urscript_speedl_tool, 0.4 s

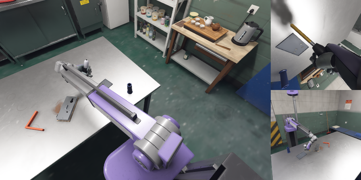R -325 747 673, 94 34 -3, -19 61 77, 0, tips 36 65 102, 19 31 74, 6 29 74, -8 26 69, -20 27 70. Base. Head -38 55. Camera 894, 0 82 57, 100 0 0

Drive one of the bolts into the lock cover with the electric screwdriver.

speedl(in_tool([0.032, -0.040, -0.161, -0.37, -0.49, 0.33]), a=5)
rq_move(255)
set_thumb([0.000, 0.000, 0.000])
set_index([0.000, 0.000, 0.000])
set_middle([0.000, 0.000, 0.000])
set_ring([0.000, 0.000, 0.000])
set_little([0.000, 0.000, 0.000])
set_base([0.000, 0.000, 0.000])
set_head([0.00, 0.00])
